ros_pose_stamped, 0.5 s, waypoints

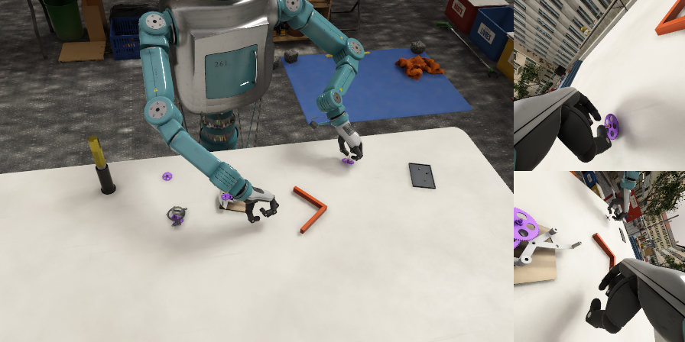R 660 -121 795, 34 0 -94, 0 100 0, 10, tips 17 29 107, 18 65 108, 6 43 74. L 529 296 783, 10 16 -98, -95 -27 -14, 4, tips 17 -33 106, 18 -61 108, 7 -43 74. Base. Camera 1370 -540 1876, -61 33 -72, 44 90 4
right_pose: {position: {x: 0.6597, y: -0.1213, z: 0.7953}, orientation: {x: -0.001, y: 0.985, z: -0.001, w: 0.173}}
right_gripper: {position: 0.0098}
right_thumb: {thumb_x: 0.0172, thumb_y: 0.0293, thumb_z: 0.1067}
right_index: {index_x: 0.0178, index_y: 0.0649, index_z: 0.1077}
right_middle: {middle_x: 0.0060, middle_y: 0.0433, middle_z: 0.0744}
left_pose: {position: {x: 0.5294, y: 0.2959, z: 0.7830}, orientation: {x: -0.796, y: 0.598, z: 0.006, w: 0.094}}
left_gripper: {position: 0.0036}
left_thumb: {thumb_x: 0.0174, thumb_y: -0.0334, thumb_z: 0.1061}
left_index: {index_x: 0.0182, index_y: -0.0607, index_z: 0.1080}
left_middle: {middle_x: 0.0065, middle_y: -0.0434, middle_z: 0.0741}
base: {forward: 0.0000, left: 0.0000, turn_left: 0.000}

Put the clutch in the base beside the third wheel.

right_pose: {position: {x: 0.6597, y: -0.1213, z: 0.7952}, orientation: {x: -0.001, y: 0.985, z: 0.000, w: 0.173}}
right_gripper: {position: 0.0097}
right_thumb: {thumb_x: 0.0172, thumb_y: 0.0291, thumb_z: 0.1068}
right_index: {index_x: 0.0178, index_y: 0.0644, index_z: 0.1077}
right_middle: {middle_x: 0.0057, middle_y: 0.0436, middle_z: 0.0739}
left_pose: {position: {x: 0.5325, y: 0.2930, z: 0.7708}, orientation: {x: -0.794, y: 0.601, z: 0.000, w: 0.096}}
left_gripper: {position: 0.0034}
left_thumb: {thumb_x: 0.0176, thumb_y: -0.0338, thumb_z: 0.1062}
left_index: {index_x: 0.0182, index_y: -0.0608, index_z: 0.1080}
left_middle: {middle_x: 0.0065, middle_y: -0.0434, middle_z: 0.0742}
base: {forward: 0.0001, left: 0.0001, turn_left: 0.000}
